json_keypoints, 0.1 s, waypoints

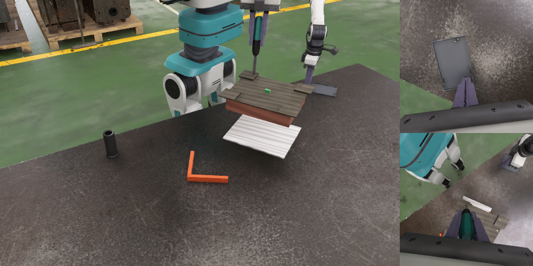R 362 -115 322, -1 2 -100, 87 49 0, 27. L 416 245 15, 0 0 -100, 31 -95 0, 2. Base. Camera 1045 -1125 802, -56 58 -59, 72 69 0
{"right": {"points": [362.6, -117.6, 442.1, 341.2, -126.3, 322.0, 382.0, -103.4, 322.2]}, "left": {"points": [416.4, 245.3, 135.0, 419.6, 235.2, 15.0, 413.0, 255.8, 15.0]}, "base": [0.0, 0.0, 0.000]}

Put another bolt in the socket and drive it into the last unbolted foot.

{"right": {"points": [363.0, -117.5, 441.5, 353.1, -119.7, 321.5, 370.6, -109.9, 321.6]}, "left": {"points": [417.2, 245.9, 133.6, 419.3, 236.4, 13.6, 413.2, 255.5, 13.6]}, "base": [0.0, -0.1, 0.000]}
